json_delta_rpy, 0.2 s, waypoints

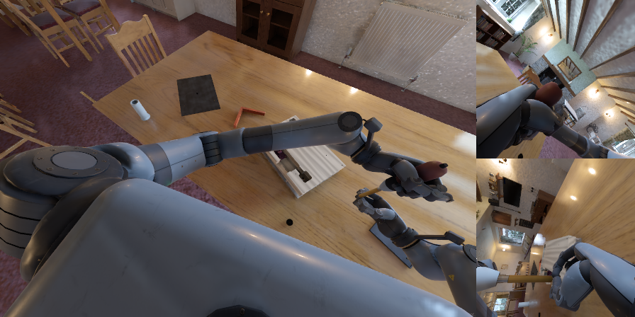R 365 -276 145, 8 99 15, 87 1 -49, 0, tips 17 40 107, 24 51 109, 6 44 68, -13 41 60. L 306 -308 324, -91 -42 1, -42 91 0, 0, tips 38 -58 105, 24 -37 70, 6 -36 70, -12 -32 64. Base. Head 21 62. Camera 110 22 647, 44 17 -88, 36 -93 0

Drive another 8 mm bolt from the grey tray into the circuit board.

{"right": {"position": {"x": -0.1, "y": -2.2, "z": 0.4}, "rotation": {"roll": -5.6, "pitch": 0.6, "yaw": 0.0}, "grip": 0.01, "thumb": {"thumb_x": 1.7, "thumb_y": 3.8, "thumb_z": -2.0}, "index": {"index_x": 0.0, "index_y": -2.0, "index_z": -0.9}, "middle": {"middle_x": 0.0, "middle_y": 0.0, "middle_z": 0.5}, "ring": {"ring_x": 0.2, "ring_y": -0.7, "ring_z": 0.6}}, "left": {"position": {"x": -0.4, "y": 0.0, "z": 0.6}, "rotation": {"roll": -0.3, "pitch": -0.2, "yaw": -0.2}, "thumb": {"thumb_x": -1.0, "thumb_y": -3.9, "thumb_z": -1.9}, "index": {"index_x": 0.0, "index_y": -7.6, "index_z": -13.6}, "middle": {"middle_x": 2.0, "middle_y": -8.0, "middle_z": -11.0}, "ring": {"ring_x": 1.0, "ring_y": -10.0, "ring_z": -9.0}}}
